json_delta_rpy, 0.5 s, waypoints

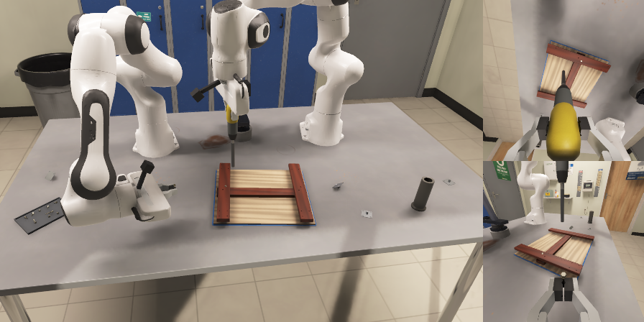R 543 -289 910, -32 94 -7, 95 33 1, 2. L 475 -107 1115, -1 4 -100, -98 -18 0, 34. Camera 1417 -241 1576, -82 15 -55, 16 99 2

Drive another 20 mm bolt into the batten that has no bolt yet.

{"right": {"position": {"x": -38.5, "y": 106.6, "z": -8.2}, "grip": 0.00}, "left": {"position": {"x": 0.0, "y": -0.1, "z": 0.8}, "rotation": {"roll": 0.0, "pitch": -0.1, "yaw": 0.0}, "grip": 0.00}}
